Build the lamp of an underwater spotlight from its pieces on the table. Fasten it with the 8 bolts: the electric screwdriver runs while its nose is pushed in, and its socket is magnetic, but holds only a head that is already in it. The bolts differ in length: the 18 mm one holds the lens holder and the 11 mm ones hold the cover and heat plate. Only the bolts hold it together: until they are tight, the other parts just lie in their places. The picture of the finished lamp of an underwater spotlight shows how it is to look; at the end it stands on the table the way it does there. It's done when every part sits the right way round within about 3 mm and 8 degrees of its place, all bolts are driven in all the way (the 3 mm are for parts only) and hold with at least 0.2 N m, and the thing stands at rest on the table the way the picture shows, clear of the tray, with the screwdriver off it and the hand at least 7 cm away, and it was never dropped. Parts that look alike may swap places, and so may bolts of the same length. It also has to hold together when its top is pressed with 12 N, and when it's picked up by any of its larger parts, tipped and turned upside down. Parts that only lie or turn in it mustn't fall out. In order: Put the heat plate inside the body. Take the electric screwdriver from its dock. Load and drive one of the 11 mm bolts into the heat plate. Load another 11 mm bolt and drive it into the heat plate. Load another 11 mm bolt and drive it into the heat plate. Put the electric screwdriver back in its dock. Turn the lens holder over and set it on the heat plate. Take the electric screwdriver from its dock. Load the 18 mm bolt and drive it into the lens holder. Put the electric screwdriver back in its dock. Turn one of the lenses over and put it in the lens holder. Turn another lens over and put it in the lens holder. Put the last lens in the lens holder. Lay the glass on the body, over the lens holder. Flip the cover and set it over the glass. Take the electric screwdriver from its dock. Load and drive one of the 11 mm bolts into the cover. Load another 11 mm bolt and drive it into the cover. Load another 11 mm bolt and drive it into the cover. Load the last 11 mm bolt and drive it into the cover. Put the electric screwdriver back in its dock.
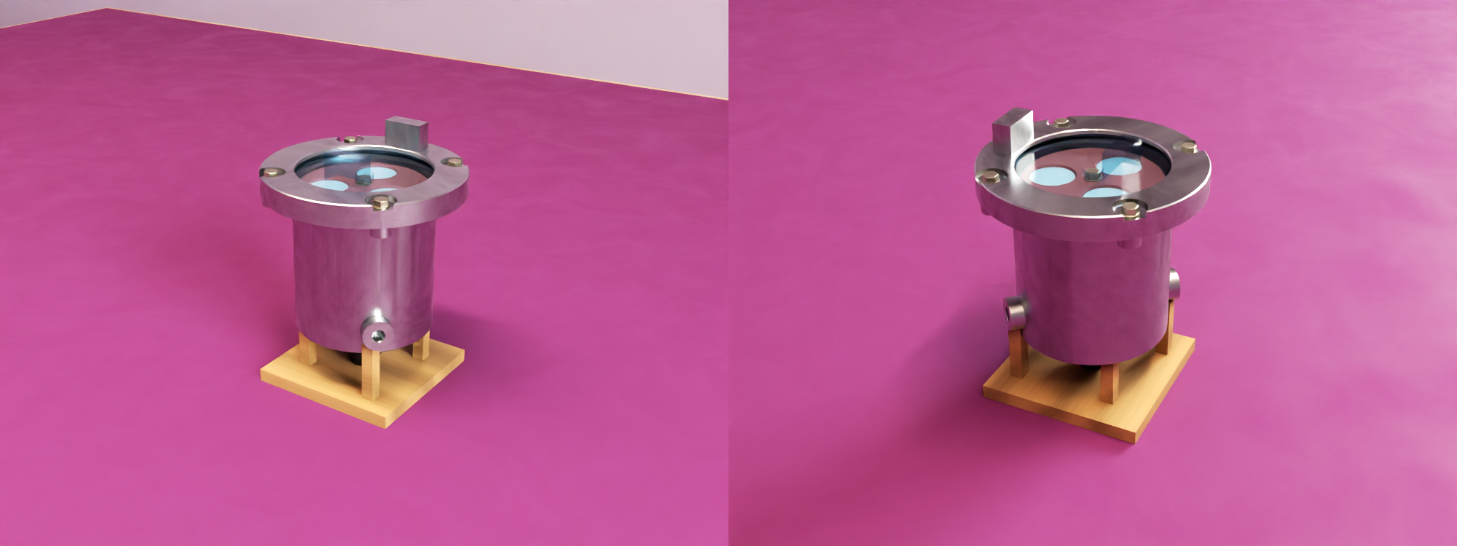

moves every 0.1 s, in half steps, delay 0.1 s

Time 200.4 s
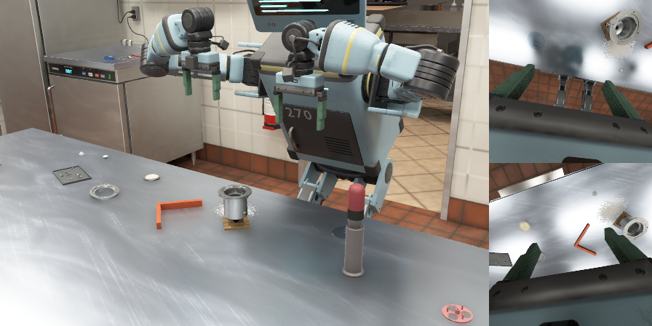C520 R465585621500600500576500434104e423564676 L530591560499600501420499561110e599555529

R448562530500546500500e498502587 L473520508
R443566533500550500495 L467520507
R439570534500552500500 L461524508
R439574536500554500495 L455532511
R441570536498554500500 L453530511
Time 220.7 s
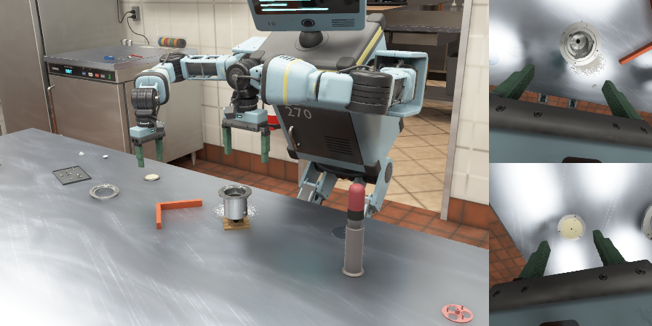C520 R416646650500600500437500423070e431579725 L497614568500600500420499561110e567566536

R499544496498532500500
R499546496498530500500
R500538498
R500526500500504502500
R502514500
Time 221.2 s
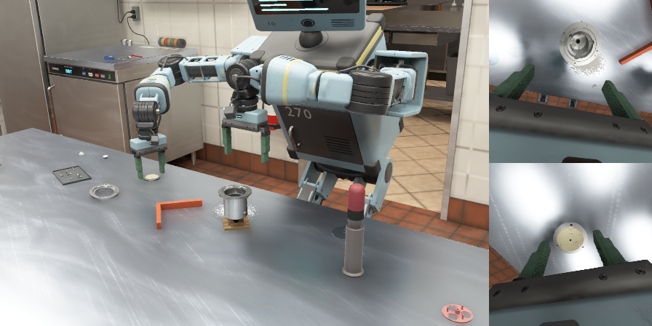C520 R416657650500600499422499438070e431581723 L497614568500600500420499561110e567566536

R500504500
hold
R500500500
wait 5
R500500500500500500495
hold
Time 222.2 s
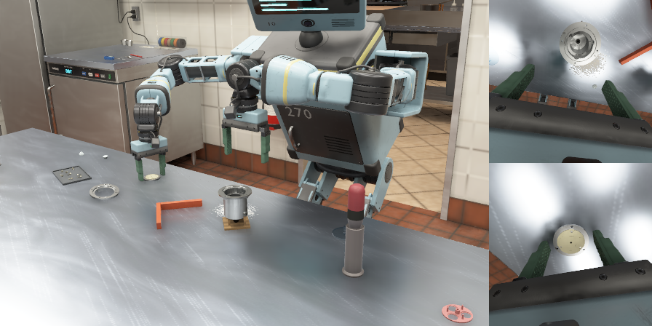C520 R416658650499600499422499438070e430582723 L497614568500600500420499561110e567566536

R500500500500500500495
hold
R500500500500500500495
hold
R500500500500500500495
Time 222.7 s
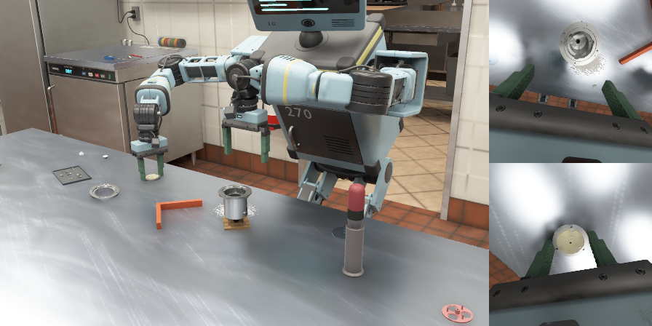C520 R416658650499600499422499438056e430582723 L497614568500600500420499561110e567566536

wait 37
R500494500 L502500500
R500486500 L506498497500498500500
R503474495 L515496494500496500500
R507464491 L523496490500494500500
R519462479 L530494487500492500500
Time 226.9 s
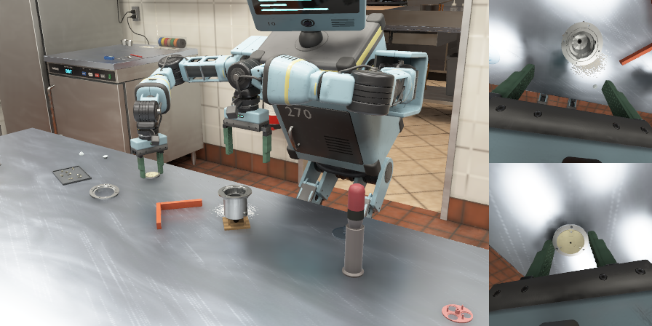C520 R417655649499600499422499438056e431581723 L498614567500600500419499559110e569566535

R533464462 L536490482500488500500
R548470442 L543488479500486500500
R556476428500502498500 L551488476500486500500
R561480426e477506429 L553488477500486500500
R563480425 L553486479500484500500
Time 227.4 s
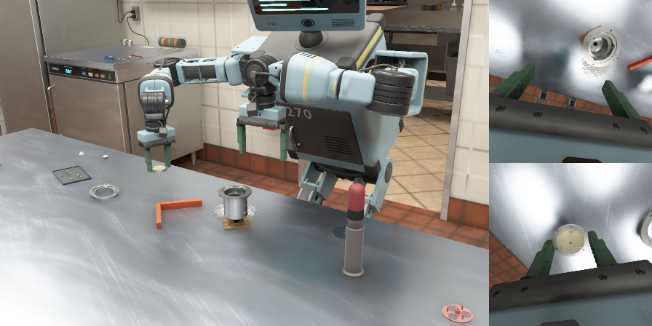C520 R427646637499600499421499438056e427582714 L509611562499600500413499550110e580565531

R563478423 L553486479500484500500
R563478423e484504409 L553488475502486498500
R562476421 L553486473502486498500e556492493
R565476423 L553486475500484500500
R563476423 L551484478498484500500
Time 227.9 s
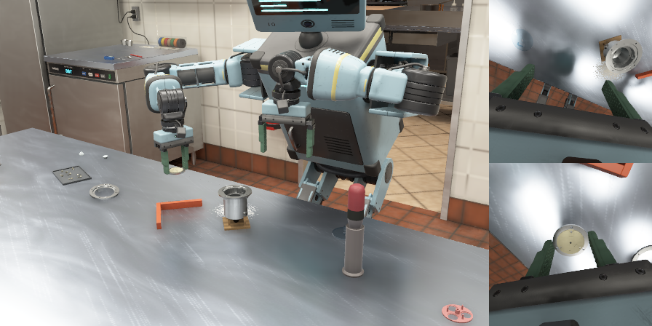C520 R444640616500600499421499439056e422583690 L524608556500600501407499537110e595564528

R563478425 L551488478500484498500
R565478425 L551486476502484500500
R567478425 L555486475500486500500
R567476425498502500500 L555486477500486500500
R567476423e534486408 L553486477500484500500
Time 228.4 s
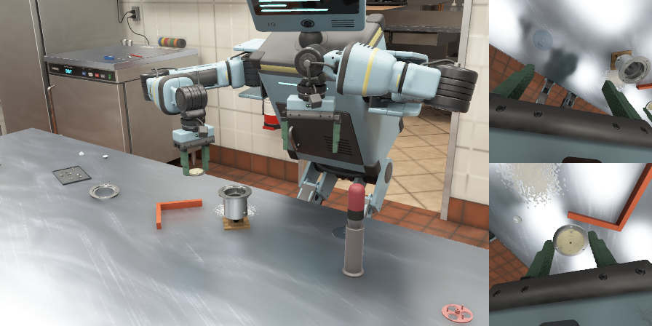C520 R462634595500600499421499439056e425583663 L538603549499600500403499523110e612563527

R565480423 L553488477500484498500
R561482424 L551488478500486498500
R559484424 L551488480500486500500
R557482426498500498500 L549486480500484500500
R553490437 L548488480500486500500
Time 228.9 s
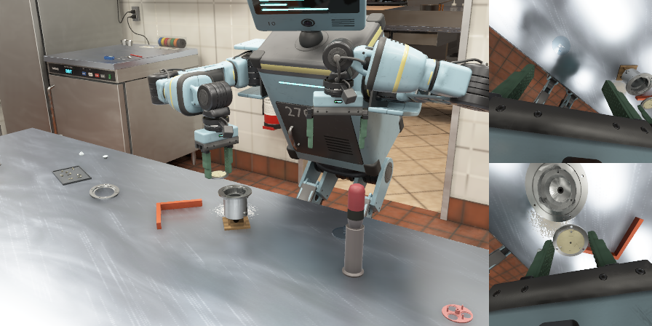C520 R479628574500600499420499439056e437580638 L553600543499600500400499509110e627564530

R543500449 L542490481500488500500
R527514467 L534492485500490500500
R512526486 L526492488500492500500
R504526497 L517494493500494498500
R502518500 L512498496500496498500
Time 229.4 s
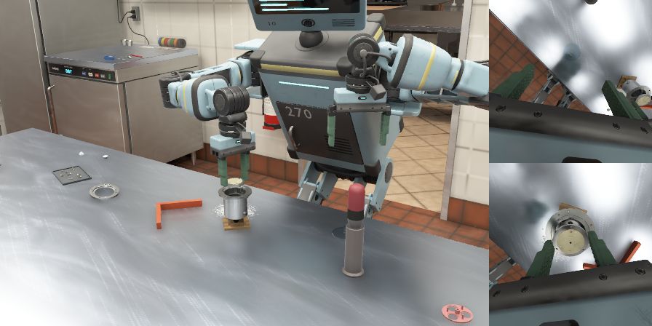C520 R489630562500600498420499440056e446581627 L563597538499600500400499498110e638565534

L506500497
R500504500
hold
R500500500
L500500500
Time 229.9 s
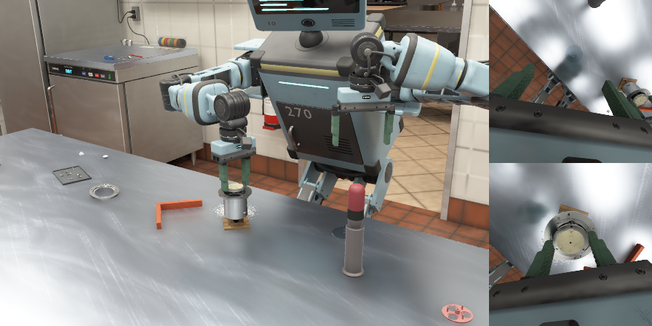C520 R489633562500600498420499439056e446582627 L565597538499600500400499496110e639565534

hold
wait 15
R500504502
R500506502498502500500
R498508502
R498508500
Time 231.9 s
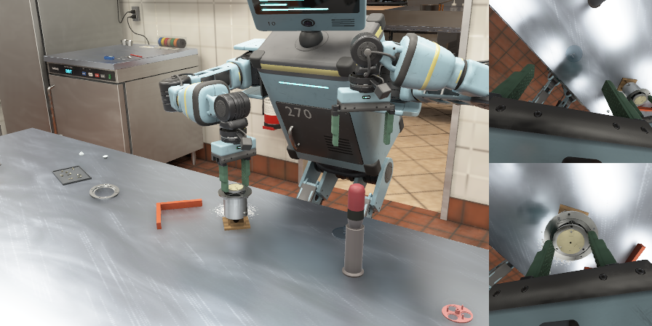C520 R489633562500600497420499440056e446583628 L565597538500600500400500496110e639565534

R500508500
hold
hold
R500500500
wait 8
R500502500
hold
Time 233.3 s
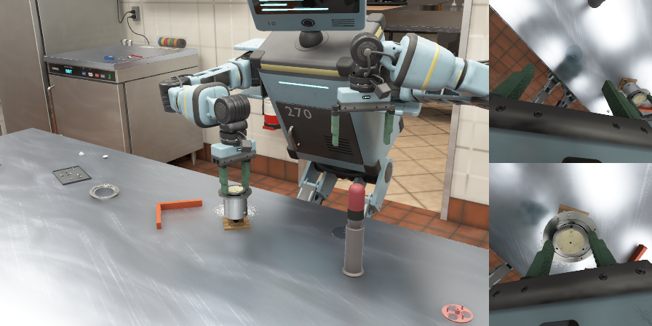C520 R489635563500600497420499440056e446584628 L565597538500600500400500496110e639565534

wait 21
R498498500
hold
hold
hold
hold
hold
hold
hold
hold
hold
R500500500500500500515
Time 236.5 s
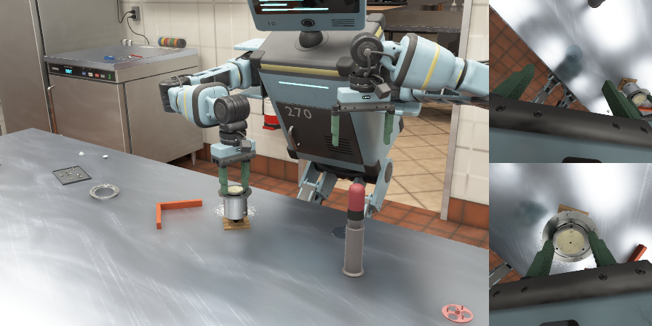C520 R489635563500600497420498440056e446584628 L565597538500600500400500496110e639565534

R500500500500500500507
hold
hold
R500498500
R500492500
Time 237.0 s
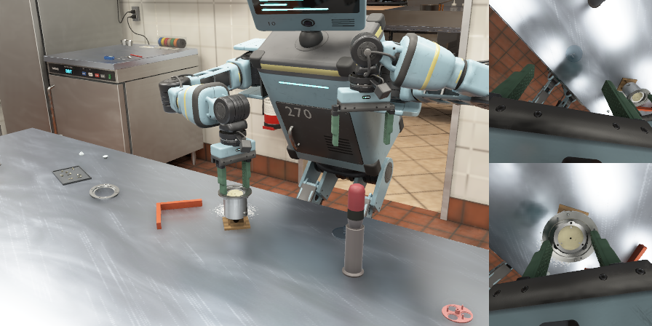C520 R489635563500600497420499440063e446584628 L565597538500600500400500496110e639565534

R500482500
R500468500
R500462500
R500468500
R500478500
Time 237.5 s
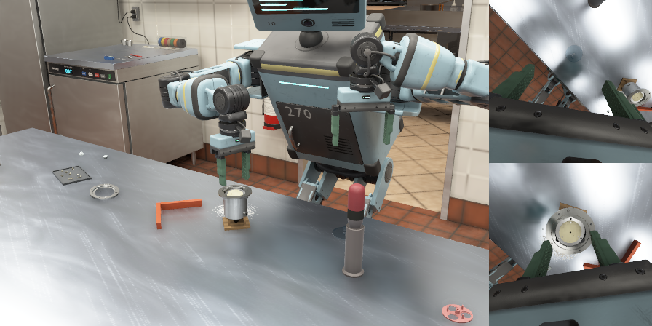C520 R489628563500600497420498440063e446581628 L565597538500600500400500496110e639565534

R500490500
hold
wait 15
R500500500500500500497
R500500500500500500507
R500500500500500500490
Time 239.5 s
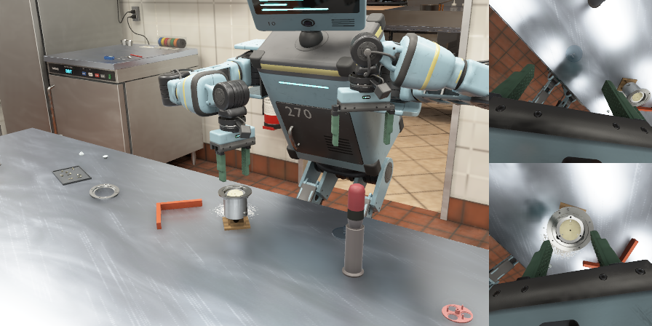C520 R489626563500600497420498440062e446579628 L565597538500600500400500496110e639565534

R500498500500500500490
R502498500502500500485
hold
R500500500502500502488
hold
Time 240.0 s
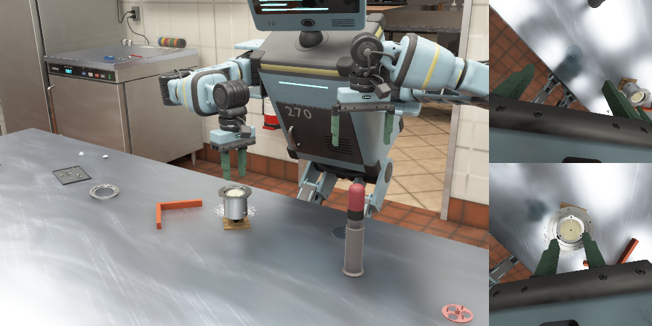C520 R489625563500600498420499440038e446579627 L565597538500600500400500496110e639565534

R500500500500500500488
hold
R500504500502500500494
R500510500
R500520500502500500495
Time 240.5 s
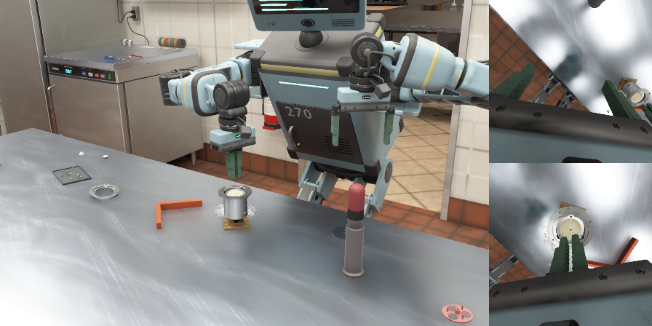C520 R489626563500600499420499440005e447579627 L565597538500600500400500496110e639565534

R500534500
R500542500
R500538500
R500528500
R500514500
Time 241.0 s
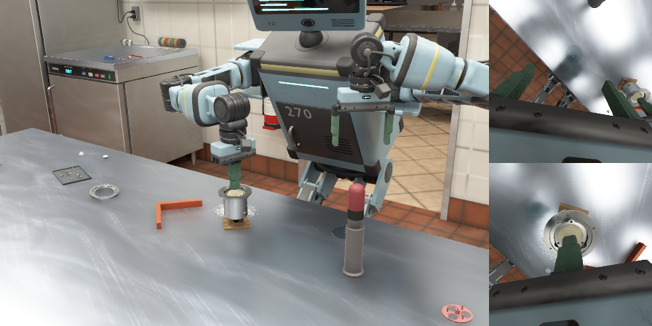C520 R489634563500600500420500440000e447583627 L565597538500600500400500496110e639565534

hold
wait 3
R500500500
R500502500
hold
R500502500
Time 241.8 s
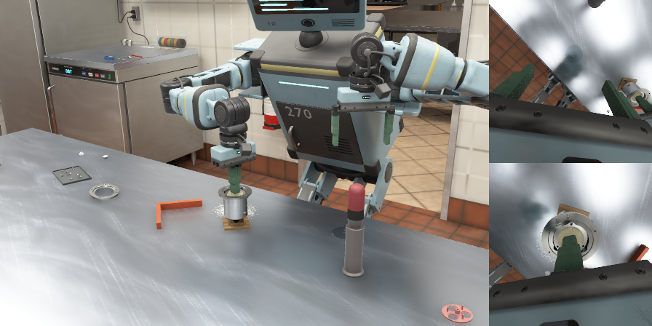C520 R489636563500600500420500440000e447584627 L565597538500600500400500496110e639565534

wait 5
R500502500
hold
R500504500
hold
R500504500
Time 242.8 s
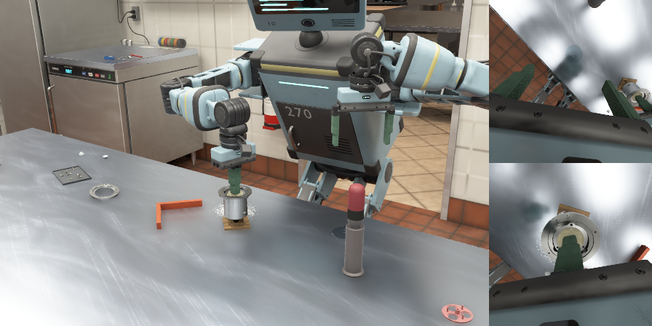C520 R489637563500600500420500440000e447585627 L565597538500600500400500496110e639565534

hold
hold
hold
R500504500500502500500
hold
R500502500
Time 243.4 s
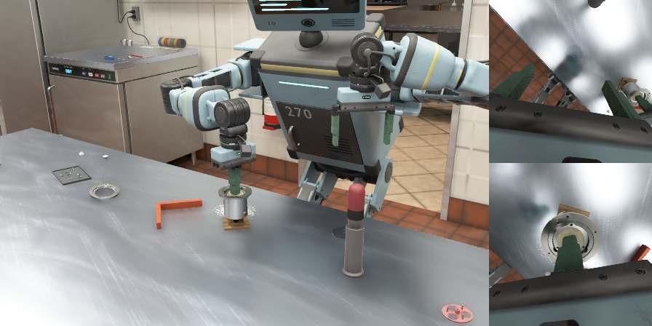C520 R489637563500600500419500441000e447585627 L565597538499600500400500496110e639565534

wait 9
Re500512500
R500500500 Le502494502
R500492502500500500514
R500480500500500500508
R500474500500500500531
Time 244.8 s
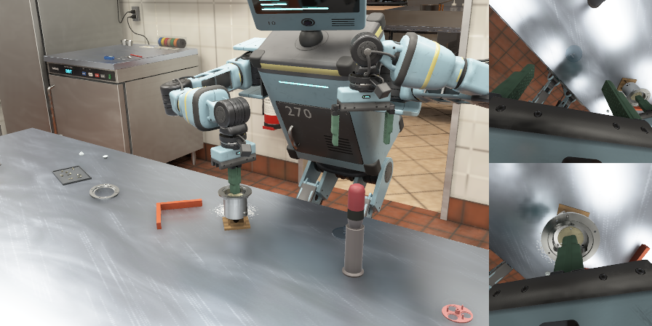C520 R489636563500600500419500441005e447585627 L565597537499600500400499496110e639564534

R500464498
R500460500500500500539
R500468500
R502478500
hold
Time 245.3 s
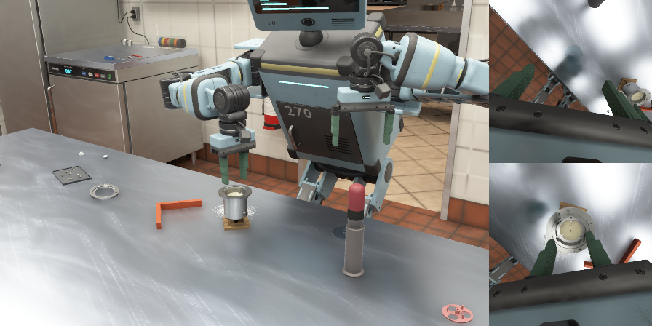C520 R489627563500600500419500441051e447581627 L565597538499600500400500496110e639564534

R500496500
hold
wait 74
L500500500500500500497
L499500492500502500507
L497502482500508500489
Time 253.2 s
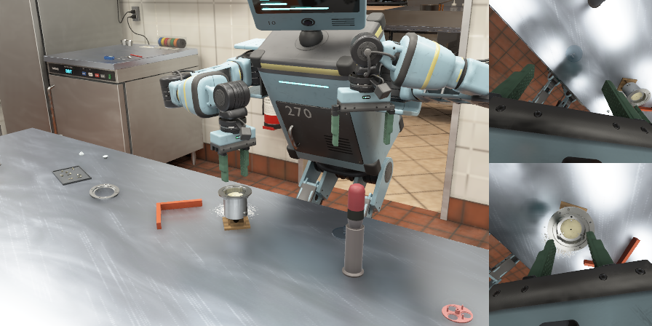C520 R489626563500600500419500441051e447580627 L565597538500600500400500496107e639564534

L494504460500520500500
L488504437500532500485
L484506422500540500500
L482510410500546500488
L479512406500550500500
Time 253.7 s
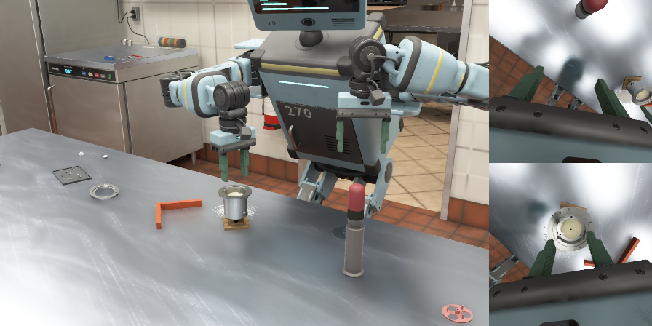C520 R489626563500600500419500441051e447580627 L563598524499600501402499518084e636566533

L479512406498550500493e464498488
L481514418498542500500
L486516435498534500500
L491518457498522500500
L494512477498512500500
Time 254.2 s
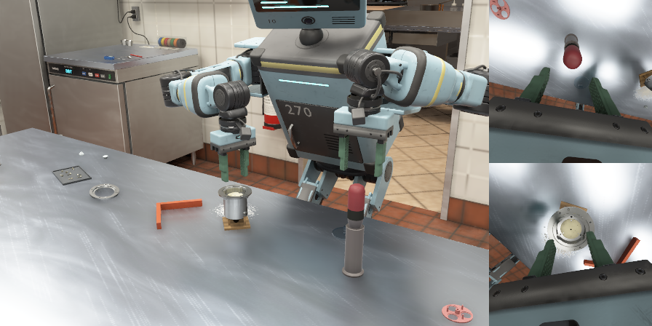C520 R489626563500600500419500441051e447579627 L558602502500600501417499556065e627567530

L496506490
hold
hold
L500500500
hold
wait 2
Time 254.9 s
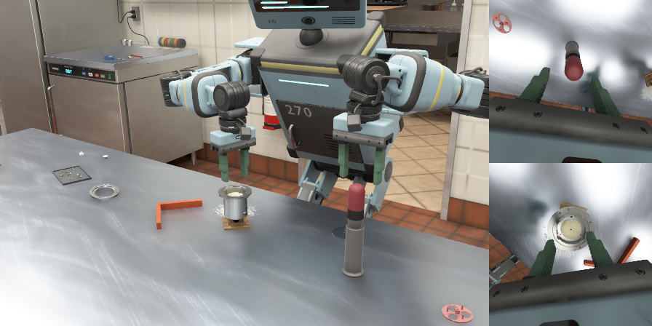C520 R489626563500600500419500441051e447579627 L557603499500600500420500561065e625567529

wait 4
L500502500
L498508502
L496516503500500500497
L494532503500500500507
L494548501500500500504
L498562500
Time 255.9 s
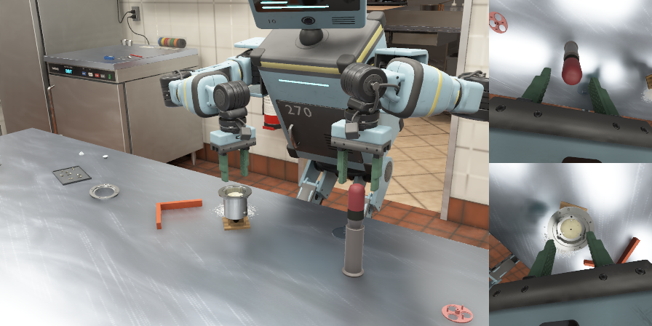C520 R489626563500600500419500441051e447579627 L556609499500600500420500561059e625569529

L500566500500500500497
L500560500
L500548502
L500530502
L500514500
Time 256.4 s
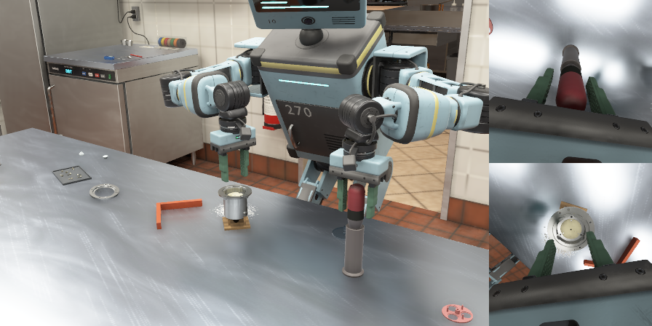C520 R489626563500600500419500441051e447579627 L556624499500600500420500561054e627575529

L498506500
hold
hold
hold
L502500500500500500473
hold
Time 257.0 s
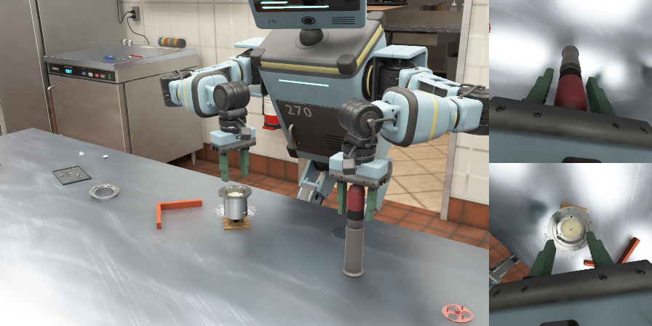C520 R489626563500600500419500441051e447579627 L556625499500600500420500561054e627576529

L500500500
hold
L500500500500500500490
L500500500500500500490
L500500500500500500490
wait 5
L500496500
L500490498
L500474498e500484500
L500456500
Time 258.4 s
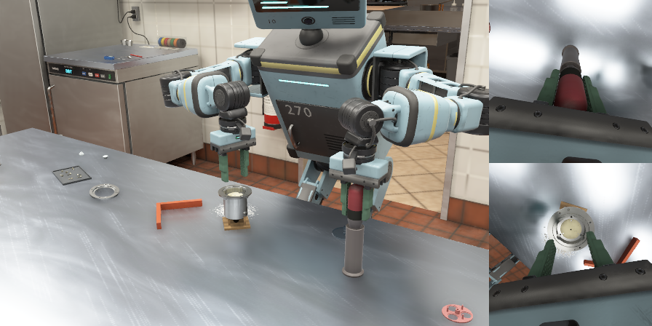C520 R489626562500600500419500441051e447579627 L556624499500600500420500561036e627576529

L500442500
L498432500
L498428500
L500426500
L500426500
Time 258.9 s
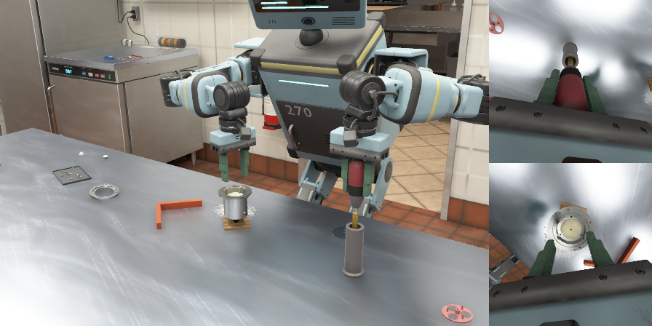C520 R489626563500600500419500441051e447579627 L556609499500600500420500561036e625570529

L500428500e488466502
L500442502
L500460502e496474503
Re498510498 L502482500
Le500492502
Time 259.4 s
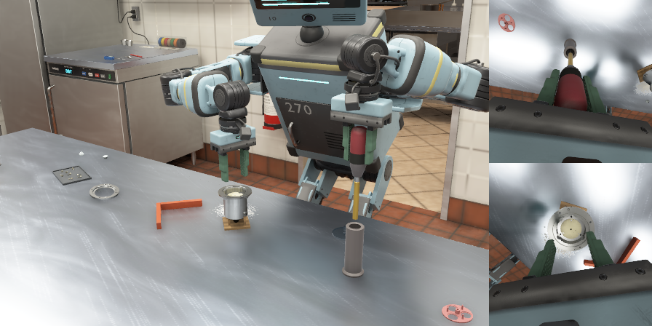C520 R489626563500600500419500441051e448578627 L556593499500600500420500561036e623563529

hold
hold
L500500502
hold
hold
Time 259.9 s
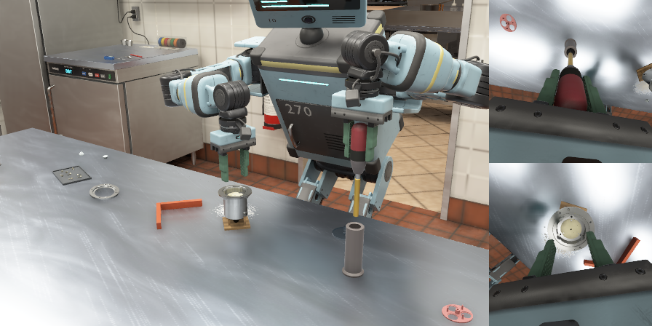C520 R489626563500600500419500441051e447579627 L556592499500600500420500561036e623562529

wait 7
B500499500
B500495500
B501490500
B502485500
B502480500
B503475500
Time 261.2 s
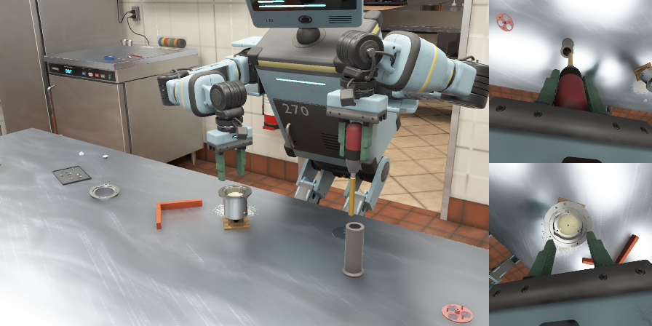C520 R486626565500600500419500441051e444579629 L553592501499600500421500561036e619562531

B503472500
B503469500
B504467500
B504465501
B504464501
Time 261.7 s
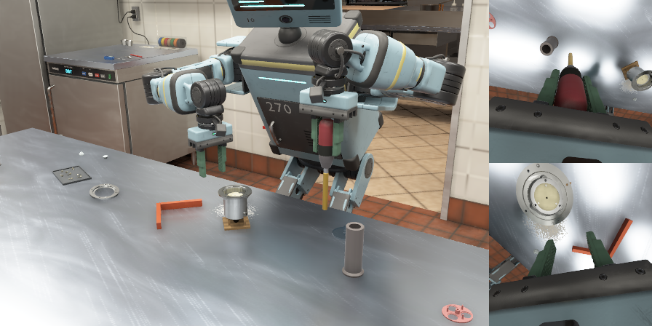C520 R472626573500600500419500441051e430579637 L539592510500600500421500561036e606562539

B504463500
B504464500
B503466500
B503468500
B503471500
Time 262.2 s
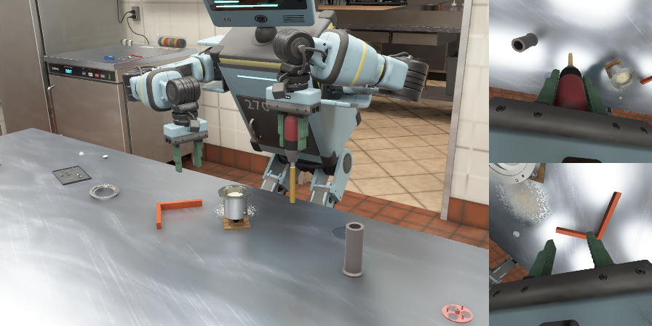C520 R455626583500600500419500441051e414579647 L522591520500600500420500561036e589562550

B503475500
B503479500
B502483500
B501488500
B500493500
